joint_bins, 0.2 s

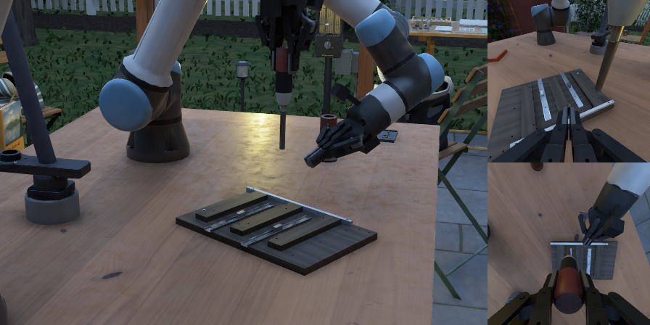R joints 47 24 69 92 90 -13, 414 154 1054, -1 0 -100, 87 -50 0, 31. L joints 1 29 96 71 56 20, 483 146 874, -67 -54 -50, -61 79 -3, 2. Camera 687 -1263 1324, -23 92 -31, 97 24 0

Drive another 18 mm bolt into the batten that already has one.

127 143 100 116 128 127 30 105 143 126 98 120 104 0
